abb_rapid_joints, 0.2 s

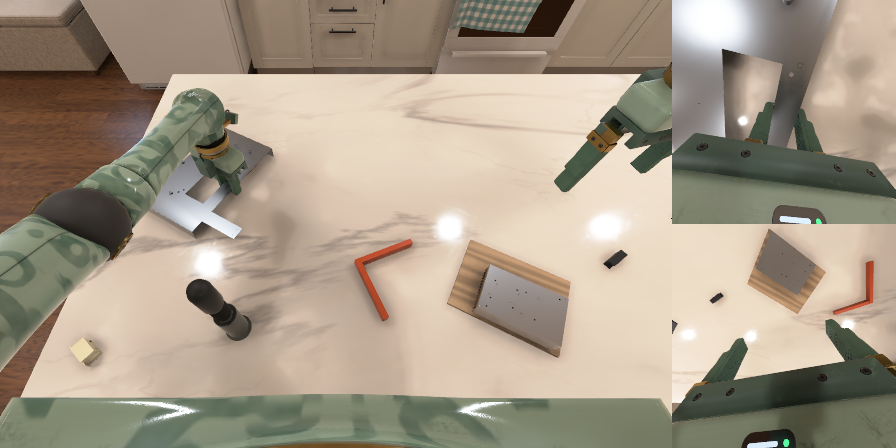R joints 81 71 -62 117 139 -130 77, 406 -351 298, 0 0 -100, -26 96 0, 110. L joints 60 13 -40 39 69 -101 14, 601 252 26, -1 2 -100, -50 -87 -1, 30. Torso joints 340. Base. Head 0 58. Camera 134 0 602, 53 0 -85, 0 -100 0
T_ROB_R: MoveAbsJ [80.8,70.9,-62.2,117.2,138.6,-130.4,77.4], vmax, fine, tool0;
T_ROB_R: g_MoveTo 110.0;
T_ROB_L: MoveAbsJ [59.9,13.0,-40.0,39.0,68.8,-100.6,13.9], vmax, fine, tool0;
T_ROB_L: g_MoveTo 29.9;
Set_torso [340.3];
Set_base [0.0,0.0,0.0];
Set_head [0.1,57.9];

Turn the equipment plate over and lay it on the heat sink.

T_ROB_R: MoveAbsJ [80.8,71.0,-62.2,117.1,138.7,-130.4,77.3], vmax, fine, tool0;
T_ROB_L: MoveAbsJ [59.4,13.8,-39.5,41.7,69.8,-103.0,15.6], vmax, fine, tool0;
T_ROB_L: g_MoveTo 0.0;
